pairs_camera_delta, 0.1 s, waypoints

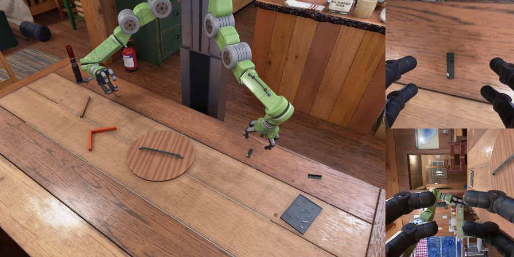R -376 -202 1297, 66 52 -55, -1 73 68, 26, tips 18 -21 131, 18 21 130, -18 21 130, -18 -21 131. L 285 43 1191, -7 44 90, 85 49 -17, 81, tips 18 52 147, 18 -45 146, -18 -47 147, -18 47 146. Base. Camera 1710, 0 -74 -68

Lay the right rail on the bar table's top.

R: position x=+0 y=+0 z=+0 rotation rx=-0.2 ry=-0.5 rz=+0.5 grip=-1 thumb thumb_x=+0 thumb_y=+1 thumb_z=+1 index index_x=+0 index_y=+0 index_z=+0 middle middle_x=+0 middle_y=+0 middle_z=+0 ring ring_x=+0 ring_y=+0 ring_z=+0 | L: position x=-21 y=+41 z=+39 rotation rx=-12.0 ry=+0.2 rz=-3.9 grip=-25 thumb thumb_x=+0 thumb_y=-11 thumb_z=-4 index index_x=+0 index_y=+16 index_z=-15 middle middle_x=+0 middle_y=+16 middle_z=-17 ring ring_x=+0 ring_y=-16 ring_z=-16 | base forward=+0 left=-1 turn_left=+0.0
